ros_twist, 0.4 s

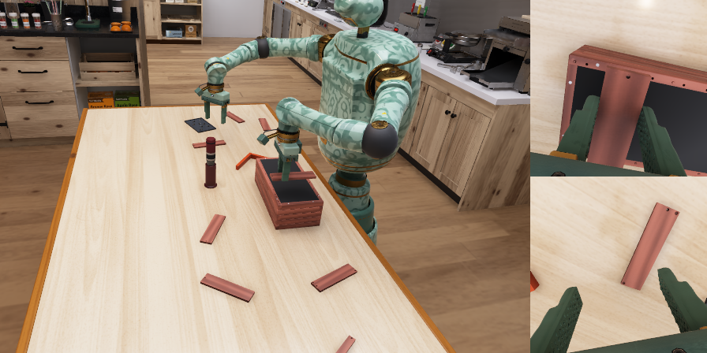R 523 -286 906, -1 0 -100, 69 -73 0, 72. L 393 246 933, 0 0 -100, -3 -100 0, 37. Base. Camera 786 1293 1575, -26 -82 -51, -96 26 7

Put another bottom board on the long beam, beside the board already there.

right_twist: {linear: {x: 0.104, y: -0.070, z: -0.127}, angular: {x: 0.01, y: -0.01, z: -1.27}}
right_gripper: {position: 0.072}
left_twist: {linear: {x: -0.003, y: -0.001, z: 0.000}, angular: {x: 0.02, y: 0.00, z: 0.01}}
left_gripper: {position: 0.034}
cmd_vel: {linear: {x: 0.000, y: 0.000}, angular: {z: 0.000}}
